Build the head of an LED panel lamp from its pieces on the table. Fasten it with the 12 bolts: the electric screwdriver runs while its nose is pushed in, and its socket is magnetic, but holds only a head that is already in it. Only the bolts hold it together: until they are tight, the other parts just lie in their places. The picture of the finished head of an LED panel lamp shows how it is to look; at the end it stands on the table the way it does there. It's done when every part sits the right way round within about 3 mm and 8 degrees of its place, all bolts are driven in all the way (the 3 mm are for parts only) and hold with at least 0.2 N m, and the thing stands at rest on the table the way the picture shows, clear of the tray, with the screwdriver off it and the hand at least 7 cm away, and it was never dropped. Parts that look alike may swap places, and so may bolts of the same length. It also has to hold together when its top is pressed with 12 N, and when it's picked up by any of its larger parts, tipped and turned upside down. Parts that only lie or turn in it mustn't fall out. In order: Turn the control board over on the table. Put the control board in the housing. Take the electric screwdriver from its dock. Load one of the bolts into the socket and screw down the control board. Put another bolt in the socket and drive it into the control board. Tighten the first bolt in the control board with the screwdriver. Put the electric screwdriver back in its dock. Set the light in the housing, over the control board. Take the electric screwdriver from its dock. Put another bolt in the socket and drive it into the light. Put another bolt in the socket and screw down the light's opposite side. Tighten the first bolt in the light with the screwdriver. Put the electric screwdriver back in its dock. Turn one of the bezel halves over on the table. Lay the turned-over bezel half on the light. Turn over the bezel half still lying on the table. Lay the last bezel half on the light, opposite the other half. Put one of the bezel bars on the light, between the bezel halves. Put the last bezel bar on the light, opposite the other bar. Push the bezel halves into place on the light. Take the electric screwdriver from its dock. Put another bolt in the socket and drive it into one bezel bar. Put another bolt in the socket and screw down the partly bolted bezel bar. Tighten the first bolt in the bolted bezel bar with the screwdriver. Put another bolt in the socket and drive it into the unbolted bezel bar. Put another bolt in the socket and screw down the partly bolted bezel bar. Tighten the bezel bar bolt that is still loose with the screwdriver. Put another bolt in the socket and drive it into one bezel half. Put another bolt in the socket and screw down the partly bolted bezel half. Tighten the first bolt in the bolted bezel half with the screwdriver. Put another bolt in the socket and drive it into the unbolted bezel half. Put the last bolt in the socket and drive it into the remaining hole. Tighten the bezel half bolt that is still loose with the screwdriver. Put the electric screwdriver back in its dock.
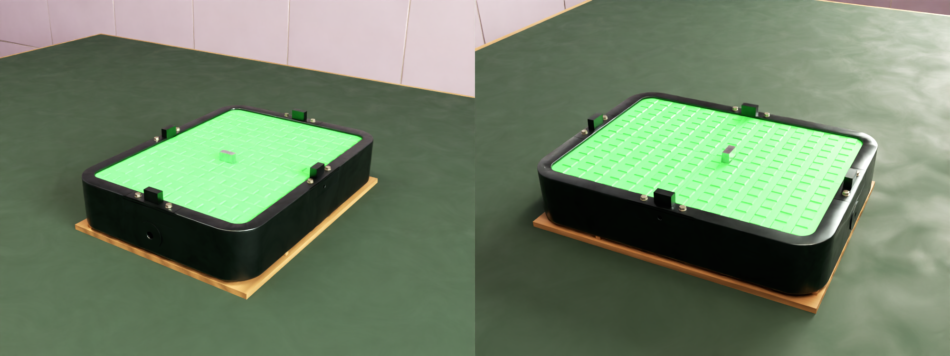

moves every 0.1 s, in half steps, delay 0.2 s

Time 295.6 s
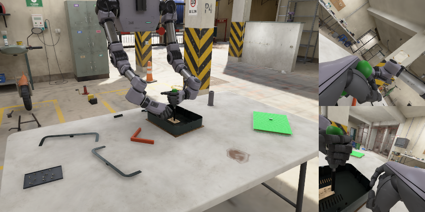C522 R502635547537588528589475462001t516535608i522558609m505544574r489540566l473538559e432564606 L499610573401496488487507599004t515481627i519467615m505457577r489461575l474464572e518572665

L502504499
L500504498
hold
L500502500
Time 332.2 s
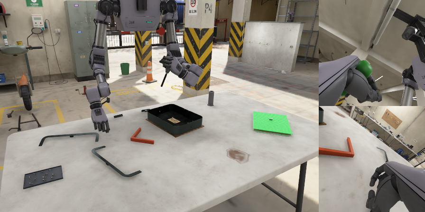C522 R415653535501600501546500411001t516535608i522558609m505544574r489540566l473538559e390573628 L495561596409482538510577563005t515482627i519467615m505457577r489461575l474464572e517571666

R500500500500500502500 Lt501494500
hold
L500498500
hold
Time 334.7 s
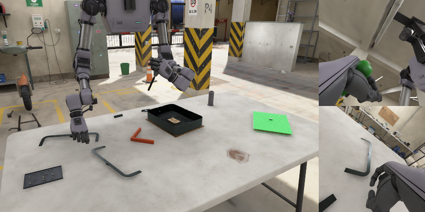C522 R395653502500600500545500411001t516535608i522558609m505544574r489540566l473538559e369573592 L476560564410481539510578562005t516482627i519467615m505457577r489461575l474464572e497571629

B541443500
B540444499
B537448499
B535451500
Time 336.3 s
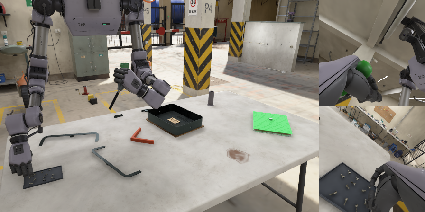C522 R362653443500600500545500411001t516535608i522558609m505544574r489540566l473538559e338573537 L444560505410481539510578562005t516482627i519467615m505457577r489461575l474464572e466571574

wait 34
Li500501499
hold
hold
hold
Li500501500
hold
hold
Li500502498
hold
Li500502499
Li500501500
hold
hold
hold
hold
hold
hold
hold
hold
hold
hold
R502506499
R507514498
R509518496
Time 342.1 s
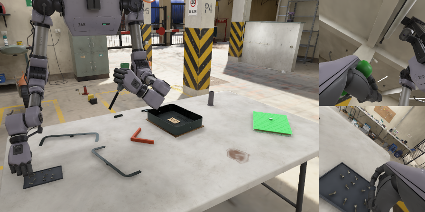C522 R362653443500600500545500411001t516535608i522558609m505544574r489540566l473538559e338573537 L443560505410481539510578562006t516482627i519466616m505457577r489461575l474464572e466571574

R507518496
R503512497
hold
R500500500
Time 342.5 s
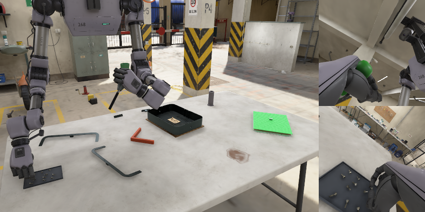C522 R363657443500600501545500411001t516535608i522558609m505544574r489540566l473538559e341573535 L443560505410481539510578562006t516482627i519466616m505457577r489461575l474464572e466571574

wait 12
R500502500
R500506500498502500500
R500510500495502497500
R501514502495502497500
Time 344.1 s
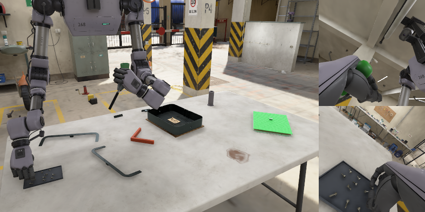C522 R363658443500600500545500411001t516535608i522558609m505544574r489540566l473538559e341573535 L443560505410481539510578562006t516482627i519466616m505457577r489461575l474464572e466571574

R499516504
R501514502
R502508499498500500500
hold
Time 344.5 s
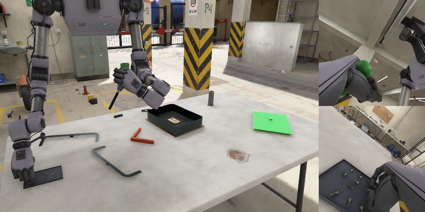C522 R363661443502600498544497410001t516535608i522558609m505544574r489540566l473538559e342573535 L443560505410481539510578562006t516482627i519466616m505457577r489461575l474464572e466571574

R500502500
hold
R500500500
hold
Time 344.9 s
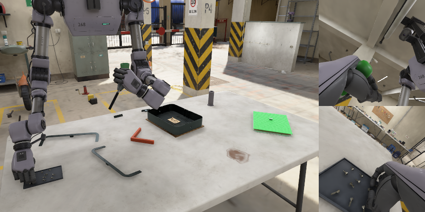C522 R363661443502600497544496410001t516535608i522558609m505544574r489540566l473538559e342573534 L443560505410481539510578562006t516482627i519466616m505457577r489461575l474464572e466571574

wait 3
R500502500
hold
R500502498
R500502498
R500504500
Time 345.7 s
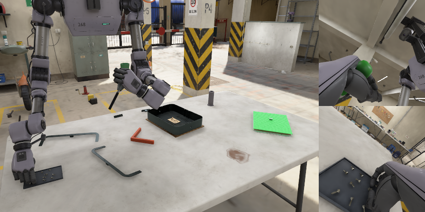C522 R363662443502600497544496410001t516535608i522558609m505544574r489540566l473538559e343573534 L443560505410481539510578562006t516482627i519466616m505457577r489461575l474464572e466571574

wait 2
Rt500499501 Li500502498
hold
Rt499499502 Li500502499
Li500500501
hold
Li500502499
Li500503497
hold
Li500502499
Li500500501
hold
Li500502499
Li500503498
Rt499498502
Rt500501501i500498500
R500502500t500504500i500496500 Li500502499
Ri500496500
R502500500t500503500i500496500
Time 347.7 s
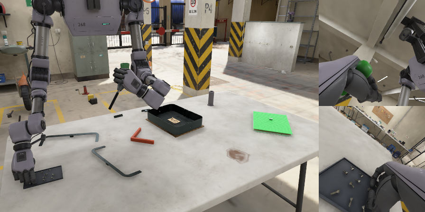C522 R363662443502600497544496410000t516536608i522557609m505544574r489540566l473538559e343573534 L443560505410481539510578562005t516482627i519467615m505457577r489461575l474464572e466571574

Rt500503500i500496500
R500502500t500503500i500496500
Rt500503500
Rt500500499i500499499
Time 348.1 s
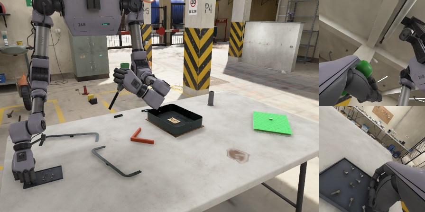C522 R363662443502600497544496410000t516540608i521552609m505544574r489540566l473538559e343573534 L443560505410481539510578562006t516482627i519466616m505457577r489461575l474464572e466571574

Rt501502498i500497497m500500498r500500498l500500499
Rt501504498i500496497m500500497r500500497l500500497
Rm500500497r500500497 Li500502498
Rm500500497r500500497l500500498
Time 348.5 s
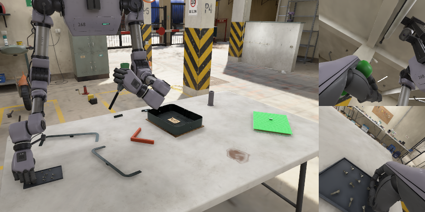C522 R363662443502600497544496410000t515540607i521551609m505544573r489540565l473538559e343573534 L443560505410481539510578562006t516482627i519466616m505457577r489461575l474464572e466571574

R500502500m500500497r500500497l500500498
Rm500500497r500500497l500500498 Li500501500
Rm500500497r500500497l500500498
Rm500500497r500501497l500501498
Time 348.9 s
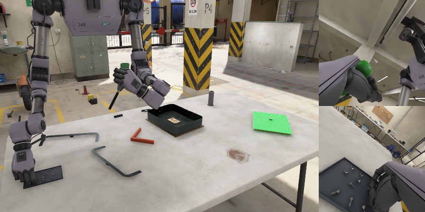C522 R363662443502600497544496410000t515540608i521552609m505544569r489540561l473538555e343573534 L443560505410481539510578562005t516482627i519467615m505457577r489461575l474464572e466571574

Rm500500497l500501498
Rm500500497r500501498l500501498 Li500502498
Rm500501498r500501498l500501498
Rr500501499 Li500502499
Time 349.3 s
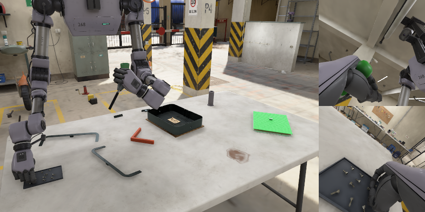C522 R363662443502600497544496410000t515540608i521552609m505544565r488541558l473538553e343573534 L443560505410481539510578562006t516482627i519466616m505457577r489461575l474464572e466571574

Rm500501499r500502499l500501499 Li500501500
hold
Li500502499
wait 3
Rt501502499i500498499
Rt499500500i500499500
Rt500499500i500501500
Rt500499500
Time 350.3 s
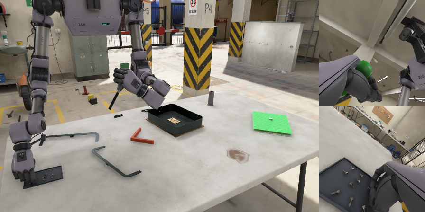C522 R363662443502600497544496410000t515540608i521552609m505545563r488543555l472540551e343573534 L443560505410481539510578562006t516482627i519466616m505457577r489461575l474464572e466571574

Rt500498500i500502500
Ri500502500 Li500502498
Rt500496501i500504501
hold
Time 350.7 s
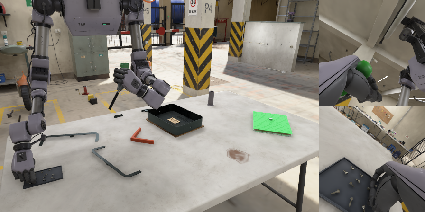C522 R363662443502600497544496410000t515539607i521552609m505545563r488543555l472540551e343573534 L443560505410481539510578562006t516482627i519466616m505457577r489461575l474464572e466571574

Rt500496501i500503501 Li500501500
hold
hold
hold
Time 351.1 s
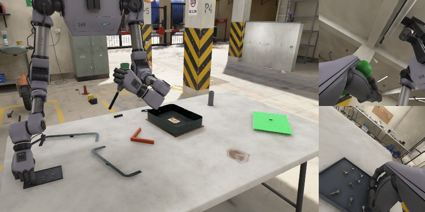C522 R363662443502600497544496410000t515536608i522556610m505545563r488543555l472540551e343573534 L443560505410481539510578562006t516482627i519466616m505457577r489461575l474464572e466571574

Li500502498
hold
Rt500499501 Li500502499
Li500501500
hold
hold
Rt500500501i500500501
Ri500499500
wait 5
R501502502t500500501
R503500505
hold
R503502503
Rt500502501i500497500m500499512r501497511l501498509
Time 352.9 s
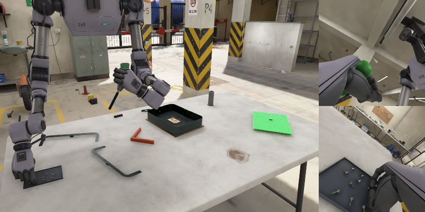C522 R363662443502600497544497410000t515537608i522555609m505545563r488543555l472540551e343573535 L443560505410481539510578562006t516482627i519466616m505457577r489461575l474464572e466571574

Rt500504500i499495500
hold
Rt500503500m500500502
Rt501500500i500499499
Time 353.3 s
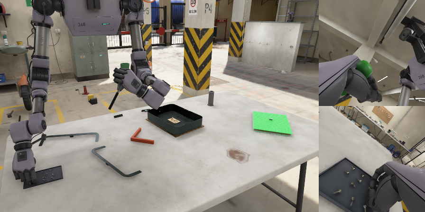C522 R364662443502600497544496410000t515539608i521552609m505544573r489540565l473538559e343573535 L443560505410481539510578562006t516482627i519466616m505457577r489461575l474464572e466571574

Rt501503498i500497497m500500497r500500497l500500498
R500500500
R500500500t501503499i500496498m500500497r500500497l500500497
Rm500500497r500500497
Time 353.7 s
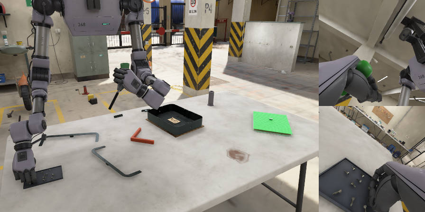C522 R364662443502600497544496410000t515540607i521551609m505544572r489540565l473538559e343573535 L443560505410481539510578562006t516482627i519466616m505457577r489461575l474464572e466571574

Rm500500497r500500497l500500498
Rm500500497r500500497l500500498
Rm500500497r500501498l500500498
Rr500501498l500501498
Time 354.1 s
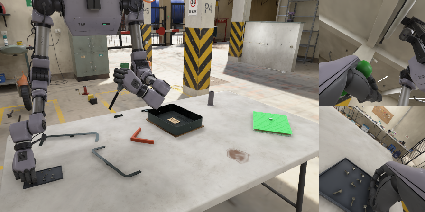C522 R364662443502600497544496410000t515540607i521551609m505544569r489540561l473538556e343573535 L443560505410481539510578562006t516482627i519466616m505457577r489461575l474464572e466571574

hold
Rl500501499
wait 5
R500498500
R500494500
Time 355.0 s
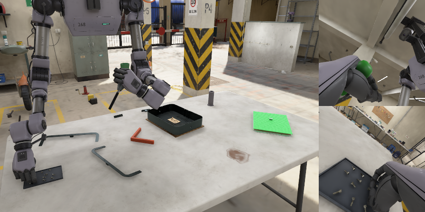C522 R364662443502600497544496410000t515540607i521551609m505544566r488541558l473539553e343573535 L443560505410481539510578562006t516482627i519466616m505457577r489461575l474464572e466571574

R502490500
R502484500
R500480498
R499480498
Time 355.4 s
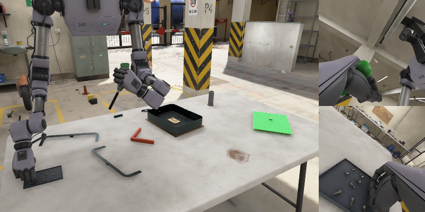C522 R364660444502600497544496410000t515540608i521551609m505544566r488541558l473539553e342573536 L443560505410481539510578562006t516482627i519466616m505457577r489461575l474464572e466571574

R499482498
R500486500
hold
hold
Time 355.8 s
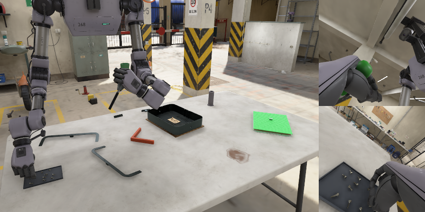C522 R364656443502600497544496410000t515540608i521551609m505544566r488541558l473539553e340573538 L443560505410481539510578562006t516482627i519466616m505457577r489461575l474464572e466571574

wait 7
Li500502498
hold
Li500502499
Li500501500
hold
hold
hold
hold
R502496500
R504488501502500499500
R512478501503498495500i500496498 L498498500499500498500
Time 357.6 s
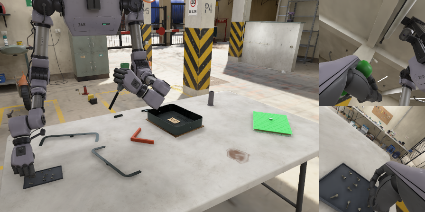C522 R364656443502600497544496410000t515540608i521551609m505544566r488541558l473539553e340573538 L443560505410481539510578562005t516482627i519467616m505457577r489461575l474464572e466571574

R522466501507496489500 L497496497
R534458502512494484500 L495496497497500497500
R547450503518492478500 L495494497495498495500
R559444502519490472500 L495494495495498495500
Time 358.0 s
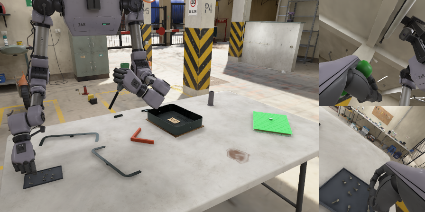C522 R367650444507600501545497411000t515540608i521550609m505544566r488541558l473539553e338573538 L443560505410482539511578561005t516482627i519467616m505457577r489461575l474464572e465571573

R565446503520490470500 L495494495495500495500
R567446504522488470500 L493494494496500493500
R565446503522488470500 L493492494496498493500
R566446506522488468500 L493492494495498495500
